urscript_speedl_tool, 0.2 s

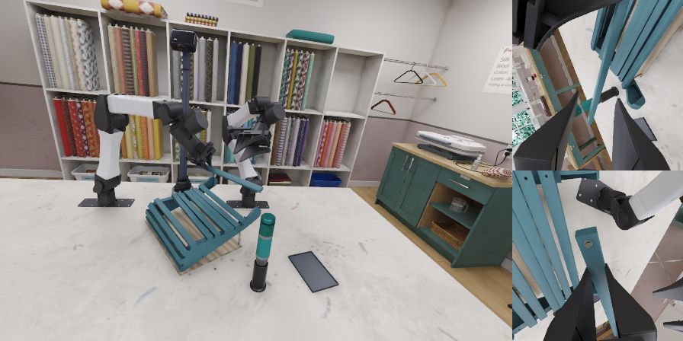R -151 330 813, 60 76 24, 50 -59 63, 18. L -36 270 802, -29 62 -72, 46 75 46, 44. Camera 556, 4 37 93, 99 -11 0

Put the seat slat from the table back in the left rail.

speedl(in_tool([0.054, -0.129, 0.003, 0.56, 0.01, 0.10]), a=5) # right
rq_move(228) # right
speedl(in_tool([0.000, 0.000, 0.000, 0.00, 0.00, 0.00]), a=5) # left
rq_move(104) # left
